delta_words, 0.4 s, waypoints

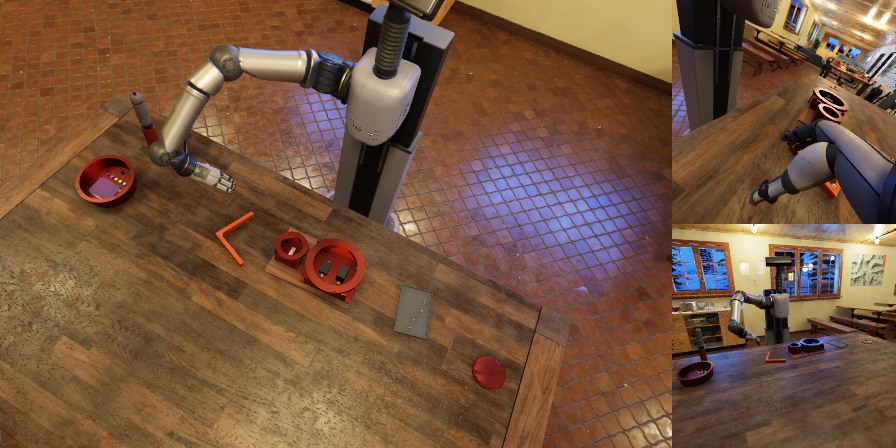R -244 1070 789, 21 90 39, 91 -3 -42, 72, tips 13 -3 105, 17 81 107, 3 83 105, -10 85 103. Base. Camera 1168, 9 85 52, 100 -10 0

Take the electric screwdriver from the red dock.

R left 11 up 6 away 35 tipaway 6 ccw 18 tipright 1 close 17t500513502i500496501m500496500r500498500 B500500500
